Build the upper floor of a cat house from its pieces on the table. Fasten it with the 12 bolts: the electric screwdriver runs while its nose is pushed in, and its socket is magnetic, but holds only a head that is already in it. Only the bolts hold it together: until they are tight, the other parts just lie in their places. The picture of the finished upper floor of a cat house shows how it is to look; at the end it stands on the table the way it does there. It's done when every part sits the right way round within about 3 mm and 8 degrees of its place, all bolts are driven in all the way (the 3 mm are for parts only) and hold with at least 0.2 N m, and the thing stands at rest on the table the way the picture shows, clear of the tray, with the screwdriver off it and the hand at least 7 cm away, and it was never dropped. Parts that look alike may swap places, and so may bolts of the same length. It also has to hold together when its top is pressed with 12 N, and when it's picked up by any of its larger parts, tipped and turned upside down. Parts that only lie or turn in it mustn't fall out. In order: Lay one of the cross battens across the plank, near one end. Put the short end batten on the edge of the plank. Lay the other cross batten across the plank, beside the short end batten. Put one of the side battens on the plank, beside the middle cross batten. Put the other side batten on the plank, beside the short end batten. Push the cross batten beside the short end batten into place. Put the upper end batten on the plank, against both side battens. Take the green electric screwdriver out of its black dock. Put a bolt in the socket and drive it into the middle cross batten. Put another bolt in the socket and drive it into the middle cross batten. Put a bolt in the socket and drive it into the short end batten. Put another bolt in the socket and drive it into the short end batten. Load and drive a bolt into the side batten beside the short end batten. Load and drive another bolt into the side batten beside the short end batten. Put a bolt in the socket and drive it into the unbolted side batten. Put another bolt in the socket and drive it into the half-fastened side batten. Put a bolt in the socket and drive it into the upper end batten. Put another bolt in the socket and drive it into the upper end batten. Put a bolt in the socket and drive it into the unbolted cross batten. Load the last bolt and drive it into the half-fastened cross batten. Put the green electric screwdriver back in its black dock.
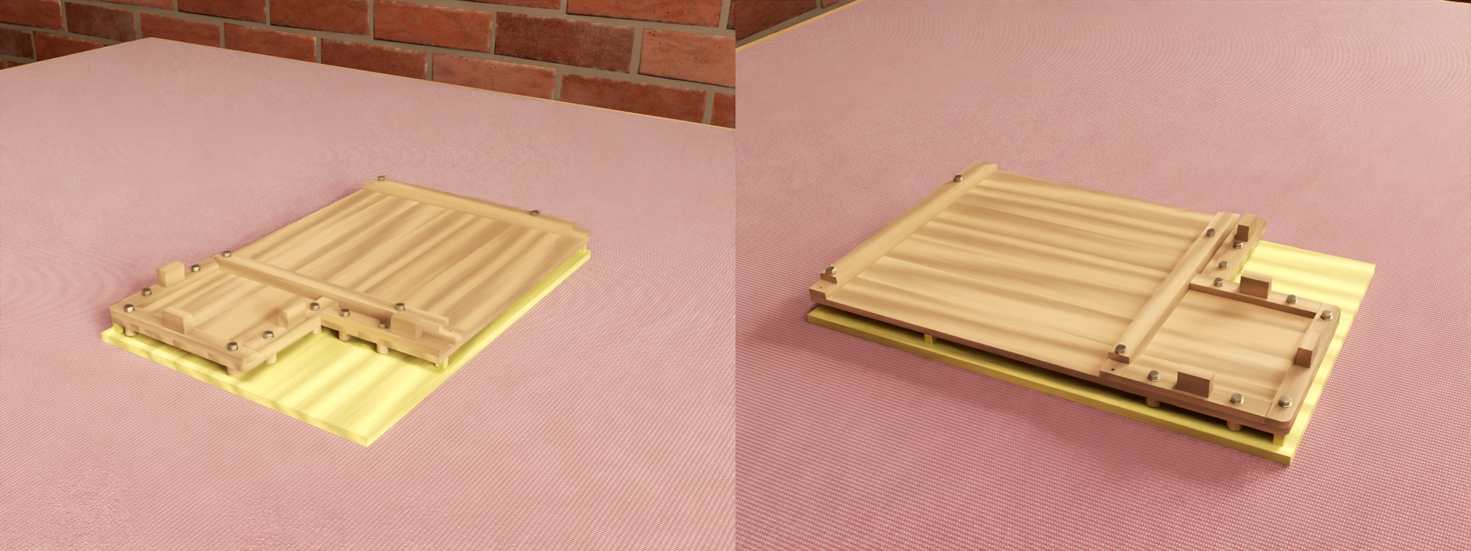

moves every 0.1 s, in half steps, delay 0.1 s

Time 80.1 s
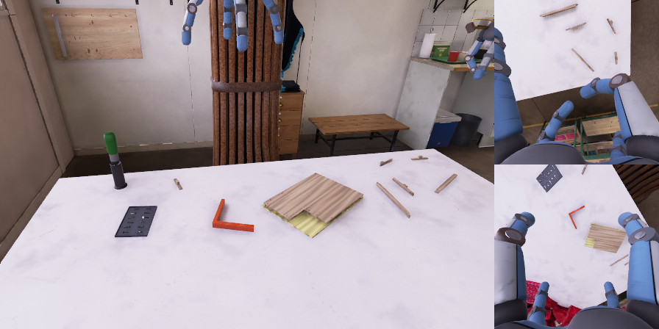C528 R492516440501600500598499520196t500390679i609500679m500609679r391500679e402435493 L698549498500600497435503576025t500523663i646500657m500478663r356500660e672457600

L515502528504500502500e504490500
L508498519
L501496510
hold
hold
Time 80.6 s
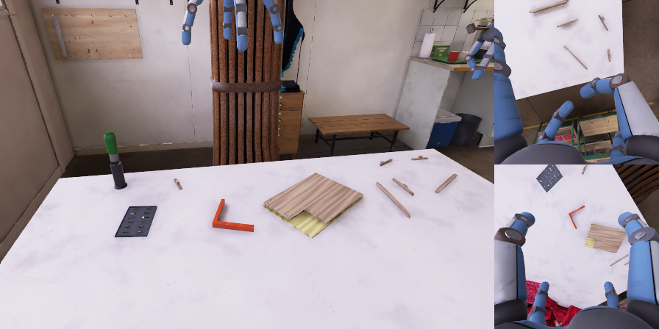C528 R492516440501600500598499520196t500390679i609500679m500609679r391500679e402436493 L702550505500600500435500576025t500523663i646500657m500478663r356500660e673454603

hold
L498498502
hold
hold
R496504502 L496502500
R496510502 L496510500
